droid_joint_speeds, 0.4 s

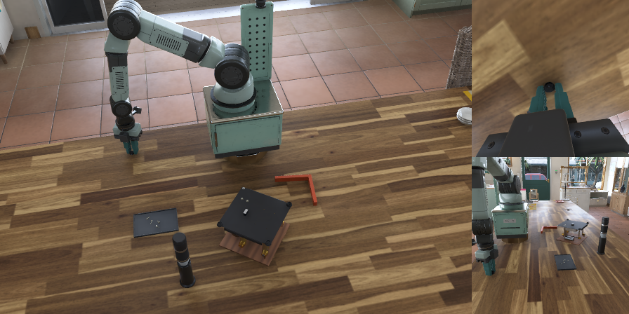R joints 102 56 3 117 -18 8 -62, -63 -430 16, 0 0 -100, -34 -94 0, 19. Camera 1272 -223 1213, -71 11 -70, 18 98 -3

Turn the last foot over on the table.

[0.05, 0.01, 0.00, 0.01, -0.02, -0.02, -0.03, 0.81]
